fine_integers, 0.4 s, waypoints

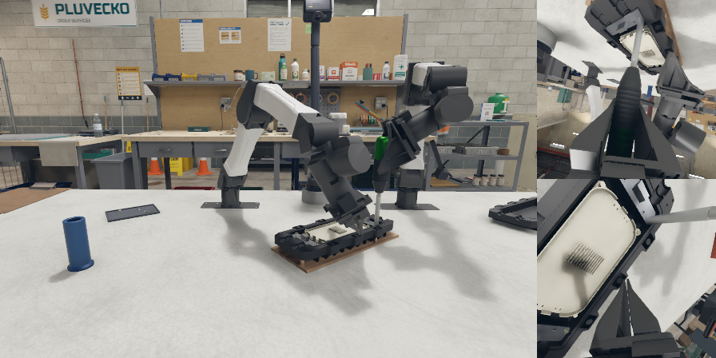R 399 43 55, 4 52 -85, -5 86 52, 3. L 322 110 181, -14 -83 -54, 99 -16 -1, 35. Camera 1019 -143 312, -97 -3 -22, -3 100 0
39856,4305,5512,-527,29726,8290,299,32222,11003,18053,17600,15099,-9688,3517

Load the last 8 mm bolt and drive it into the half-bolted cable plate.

39847,4337,5518,-535,29732,8254,339,32215,11002,18051,17604,15099,-9687,2472
